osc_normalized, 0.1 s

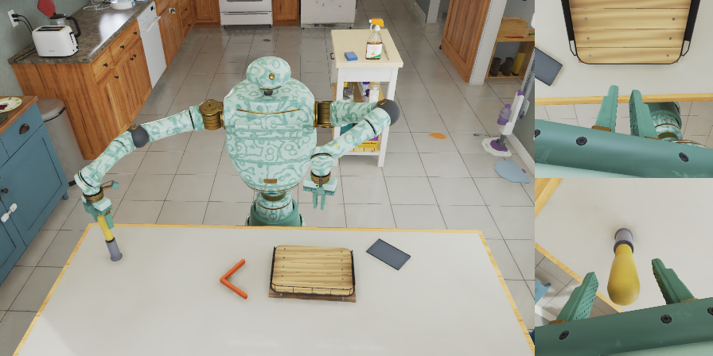R 471 -623 198, 1 0 -100, 50 87 0, 70. L 441 198 270, 0 -1 -100, -26 -97 0, 16. Base. Camera 1641 126 1305, -79 -7 -60, -6 100 -4

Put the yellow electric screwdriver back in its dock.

[0.005, -0.001, 0.092, 0.000, 0.000, 0.000, -0.27, 0.000, 0.000, 0.000, 0.000, 0.000, 0.000, 0.71, 0.000, 0.000, 0.000]
